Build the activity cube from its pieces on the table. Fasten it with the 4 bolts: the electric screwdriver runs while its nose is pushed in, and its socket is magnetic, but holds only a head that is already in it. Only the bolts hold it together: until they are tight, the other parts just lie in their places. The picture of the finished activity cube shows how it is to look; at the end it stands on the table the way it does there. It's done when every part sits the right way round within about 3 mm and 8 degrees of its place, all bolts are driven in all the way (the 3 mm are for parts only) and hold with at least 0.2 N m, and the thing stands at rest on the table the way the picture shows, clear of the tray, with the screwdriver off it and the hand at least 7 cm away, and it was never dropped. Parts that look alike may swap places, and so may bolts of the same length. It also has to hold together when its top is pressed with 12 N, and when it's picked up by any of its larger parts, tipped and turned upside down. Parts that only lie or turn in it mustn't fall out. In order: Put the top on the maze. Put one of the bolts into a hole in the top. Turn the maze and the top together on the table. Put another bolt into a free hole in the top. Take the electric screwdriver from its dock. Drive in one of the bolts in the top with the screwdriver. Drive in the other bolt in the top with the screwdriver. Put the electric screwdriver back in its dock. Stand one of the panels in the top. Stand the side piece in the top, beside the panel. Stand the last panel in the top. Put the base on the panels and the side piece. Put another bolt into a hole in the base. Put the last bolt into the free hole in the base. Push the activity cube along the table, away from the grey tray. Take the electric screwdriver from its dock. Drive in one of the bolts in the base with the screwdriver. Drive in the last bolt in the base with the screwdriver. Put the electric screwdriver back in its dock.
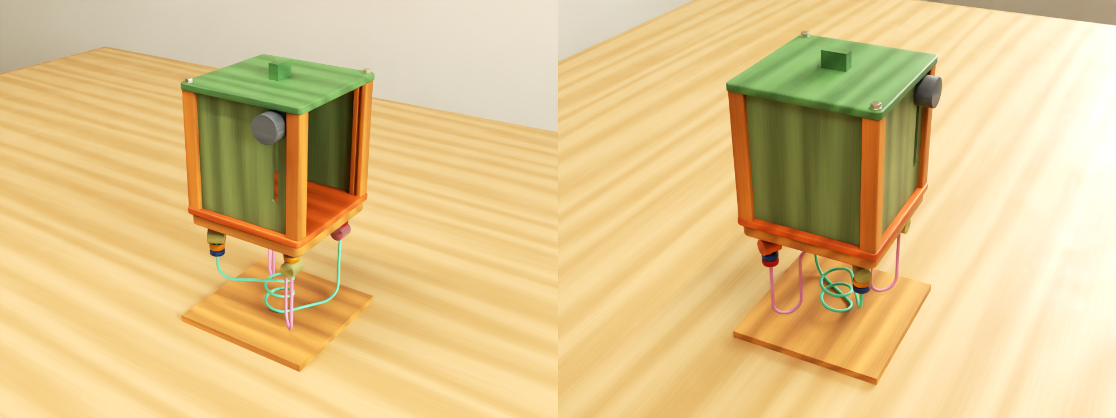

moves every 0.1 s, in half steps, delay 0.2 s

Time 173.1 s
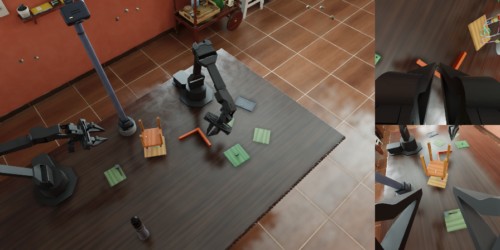C555 R399764426571563533540503408050 L514804446451587491423462552006

L394454484465542508500
L394454489465542508500
L393452496465542508500
L393450502465542508500
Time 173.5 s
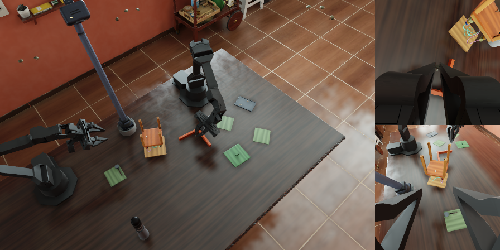C555 R399764426571563533540503408050 L499800444446583490439470573006

L395448506464542510500
L394448510464540510500
L393450514463540511500
L392452519464540512500
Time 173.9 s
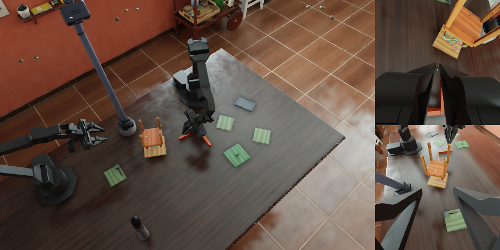C555 R399764426571563533540503408050 L483796444440579490460481589006

L393458522467538512500
L400468519471532510500
L416490512480522509500
L433510503
